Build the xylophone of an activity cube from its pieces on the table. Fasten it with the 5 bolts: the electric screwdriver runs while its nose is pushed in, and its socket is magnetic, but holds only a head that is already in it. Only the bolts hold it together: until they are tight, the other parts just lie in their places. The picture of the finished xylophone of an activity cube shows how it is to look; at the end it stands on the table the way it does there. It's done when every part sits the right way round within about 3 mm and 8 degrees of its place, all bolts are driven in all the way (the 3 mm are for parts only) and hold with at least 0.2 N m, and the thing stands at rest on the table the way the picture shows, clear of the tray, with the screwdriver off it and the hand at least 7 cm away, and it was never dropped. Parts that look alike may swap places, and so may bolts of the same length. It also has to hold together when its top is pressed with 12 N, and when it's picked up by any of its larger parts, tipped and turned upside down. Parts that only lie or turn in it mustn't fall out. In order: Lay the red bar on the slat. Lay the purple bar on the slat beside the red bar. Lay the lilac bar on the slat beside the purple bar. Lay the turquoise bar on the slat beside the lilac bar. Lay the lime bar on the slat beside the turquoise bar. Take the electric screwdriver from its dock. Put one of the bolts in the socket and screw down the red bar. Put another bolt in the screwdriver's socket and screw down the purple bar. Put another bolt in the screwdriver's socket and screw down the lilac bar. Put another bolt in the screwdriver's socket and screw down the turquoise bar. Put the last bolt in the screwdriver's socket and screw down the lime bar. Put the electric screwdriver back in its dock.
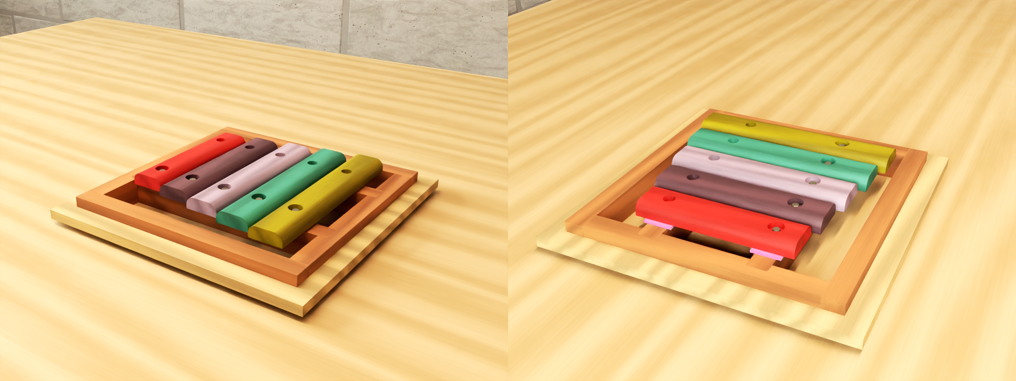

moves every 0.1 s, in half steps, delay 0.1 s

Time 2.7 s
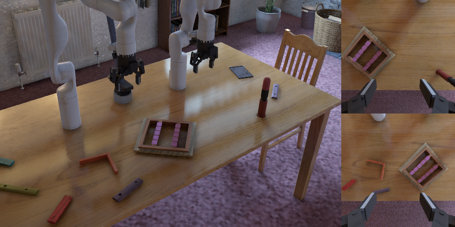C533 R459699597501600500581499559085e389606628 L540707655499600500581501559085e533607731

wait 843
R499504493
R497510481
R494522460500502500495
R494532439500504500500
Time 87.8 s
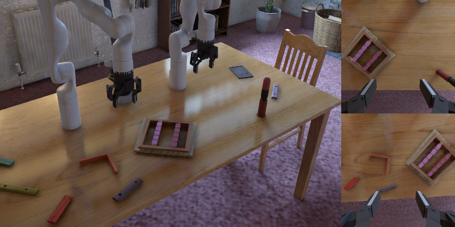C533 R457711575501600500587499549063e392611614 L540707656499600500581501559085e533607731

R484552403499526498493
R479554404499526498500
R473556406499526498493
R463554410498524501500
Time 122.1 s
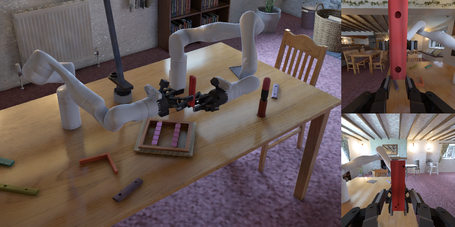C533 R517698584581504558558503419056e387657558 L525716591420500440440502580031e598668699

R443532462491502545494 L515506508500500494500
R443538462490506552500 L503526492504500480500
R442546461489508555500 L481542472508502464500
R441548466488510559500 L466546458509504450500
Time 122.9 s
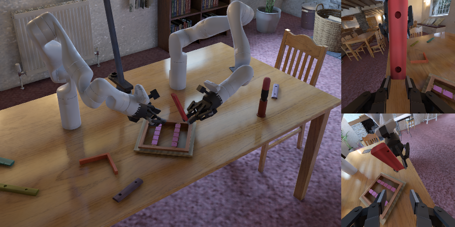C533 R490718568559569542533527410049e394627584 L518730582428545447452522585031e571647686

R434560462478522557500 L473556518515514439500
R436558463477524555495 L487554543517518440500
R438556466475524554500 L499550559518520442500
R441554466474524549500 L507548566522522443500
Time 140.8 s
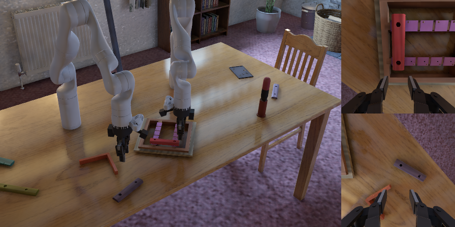C533 R459747549499600499484499401048e416623599 L514761603500600499514501599042e514639670

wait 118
R504502502 L503494503
R514510504 L508484509
R524518506500506500500 L520472520
R531524508500520500500 L537462536500498500500
R531522505500534500500 L555456553500494500504
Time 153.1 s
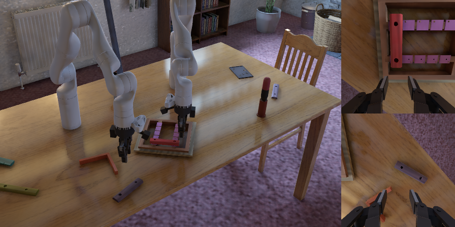C533 R461749549499600499483499401048e418624598 L516758606500600499514501599042e515636672

R522518504500546500500 L565450565500490500500e523446562
R515512502500554500500 L566446569500486500500
R513508502499556498500 L565444568500482500500
R513510502499556498500 L565446568500480500500
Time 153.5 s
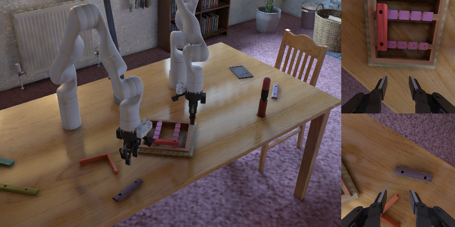C533 R467753550499600500448499415048e425627600 L530746620500600498505502600046e521623688

R511512504500558500500 L566450572503480500500
R513512502500558500500 L566450572503480500500
R513512502500556500500 L566448569501478502500
R513512502500556500500 L567446567500478500500
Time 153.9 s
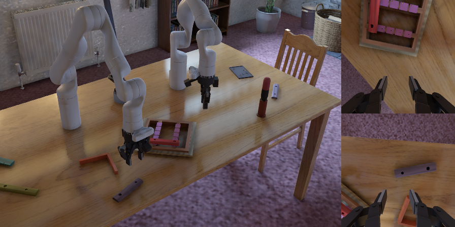C533 R469755550499600500420499440048e429628601 L543736634500600498492502600046e524617699

R511512504500556500500e534512518 L567444567502480499500
R511512501498558501500 L565444568503480500504
R510514502498558501500 L569446570501478502500
R511514501500558500500 L568450568500478500500
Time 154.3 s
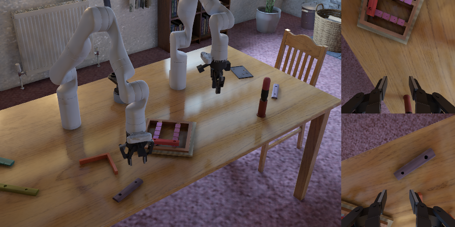C533 R471758551499600500402499478048e436631605 L556724648500600498477502597049e526611713

R508512501500558500500 L568454568500480500500e497488540
R508514501500558500500 L569458570503480500500
R511514504500558500500 L571462571503480500500
R507514502500558500500 L573470574500480500503
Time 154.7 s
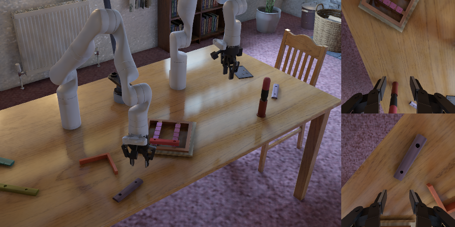C533 R473761551499600501402499522048e442633607 L571714663500600498462502593050e526608722

R507516502500554500500 L577482576500478500503
R504520502500544500500 L577494579501478502503
R503526500500528500500 L576506577503480500495
R501526502500514500500 L576516580502480499500
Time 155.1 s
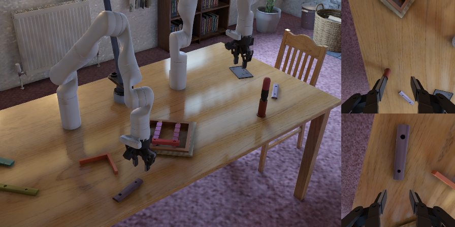C533 R474765551500600501420499560048e448637609 L589710681500600498446501584053e530608727

R498522501500506500500 L573524577500478500500
R502512499 L573530577500478500500
L572540573500480500500
L571550571502480499500
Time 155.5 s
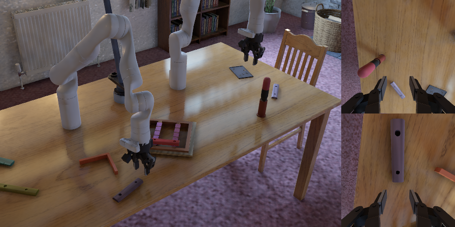C533 R474769551500600501423499563048e449639608 L604716698500600499434501575048e538609726

R500500500 L568554571502478499500e552520481
L565552571500478500500
L566550572499480498500
L568550571499480498500
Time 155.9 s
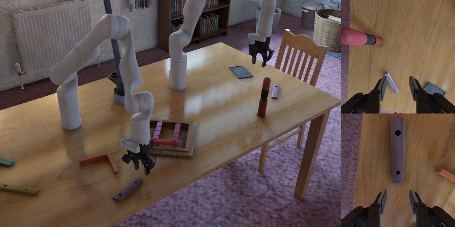C533 R474769551500600501422499563048e449639608 L619727713500600499423500564048e551614723

L565552571502480499500
L564554569502478499500e568534496
L562554568499480498500
L562556568499480498500
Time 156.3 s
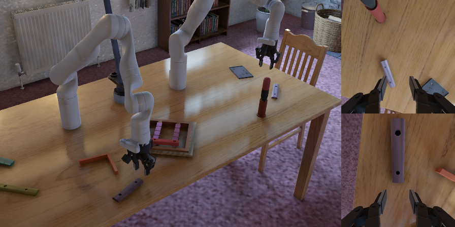C533 R474769551500600501422499563048e449639608 L632738728500600499414500552048e566622723

L564554566500478500500
L562556565500480500500
L564556569500480497500e571554517
L561558566500482497500
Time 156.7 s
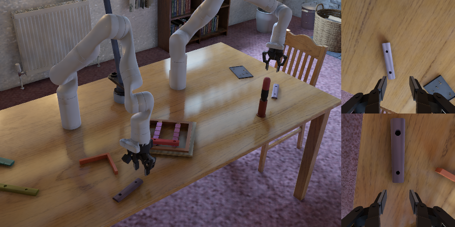C533 R474769551500600501422499563048e449639608 L644748741500600499408500540048e579629726

L554558559500488497500
L542556545500492500500
L528550526
L516540512
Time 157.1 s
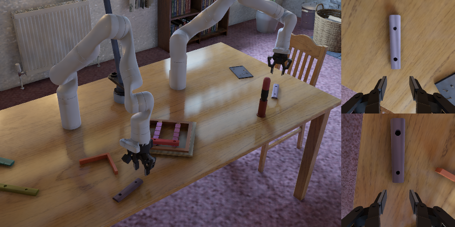C533 R474769551500600501422499563048e449639608 L656762754500600499405500530048e594643732

L507528505
L503516500
L500508497
hold
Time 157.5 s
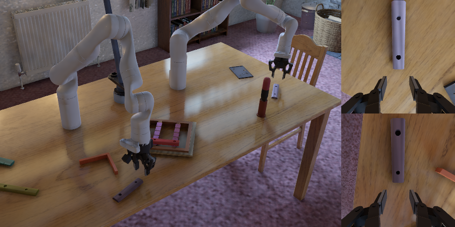C533 R474769551500600501422499563048e449639608 L658767755500600499405500530048e596645733

hold
hold
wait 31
R500504500
R499512498
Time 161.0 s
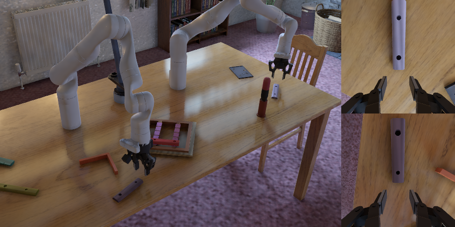C533 R474769551500600501422499563048e449639608 L658768755500600499405501530048e596645732

R497524497
R496530495
R497530497
R499524498
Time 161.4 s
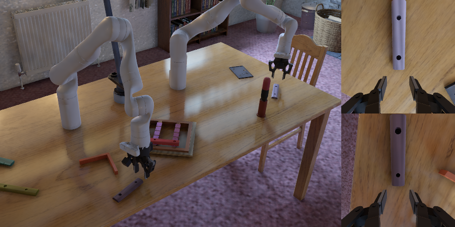C533 R474774551500600501422499563048e450642605 L658768755500600499405501530048e596645732

R500518500
R501512502
R500510500
hold
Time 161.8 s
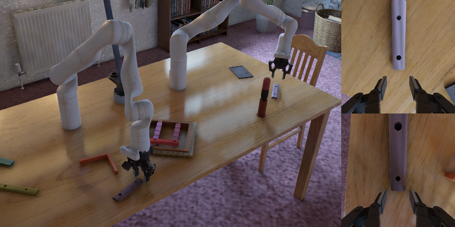C533 R474777551500600501422499563048e451643605 L658768755500600499405501530048e596645732

R499504498
R500500500
R500500500500500500460
R500500500500500500460
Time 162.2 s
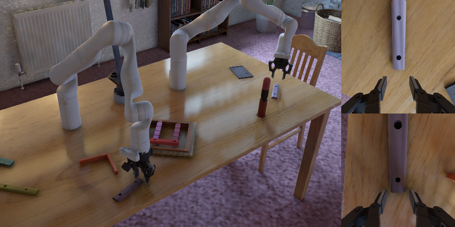C533 R474779551500600501422499563048e451644604 L658768755500600499405501530048e596645732

R500500500500500500460
R500500500500500500460
R500500500500500500490
R500500500500500500490
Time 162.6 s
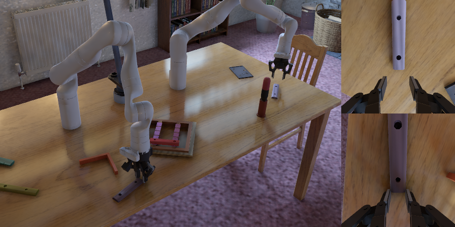C533 R474778551500600501422499563030e451644604 L658768755500600499405501530048e596645732

R500500500500500500490
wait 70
R500488500
R501474502500498500500
R503448503500488500500
R502432511500474500500
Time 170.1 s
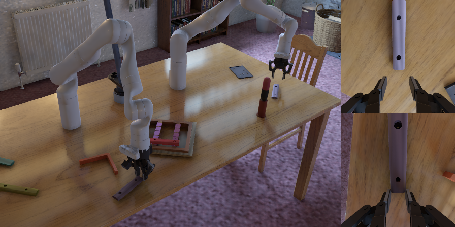C533 R474773551500600501420499560030e449641606 L658768755500600499405501530048e596645732

R503428527500456500500
R504440547500440503500
R505456563500434503500
R507464568500434500500
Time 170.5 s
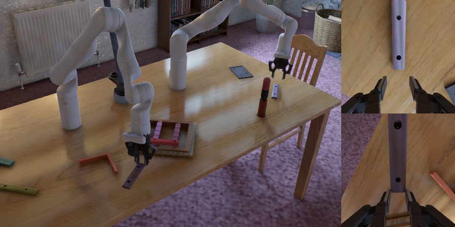C533 R475760560499600500403499524030e442630613 L658768755500600499405501530048e596645732

R504476574500434500500
R504484577500434500500
R506492580500434500500
R506494580500434500500
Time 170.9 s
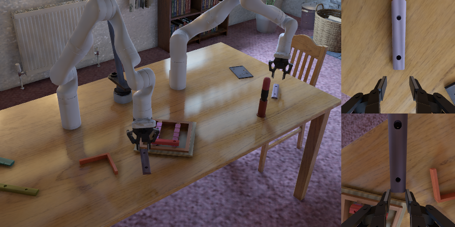C533 R476756576499600500403499475030e435623620 L658768755500600499405501530048e596645732

R506498580501434502500
R505500581501434502500
R506504580500434500500
R508504578500434497500
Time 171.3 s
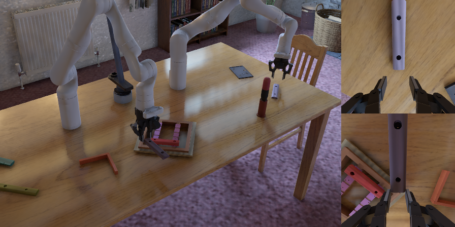C533 R477756591498600500423499437030e432620623 L658768755500600499405501530048e596645732

R508508578502434499500
R506510577500436500500
R505520570500440500500
R505526563500446500500
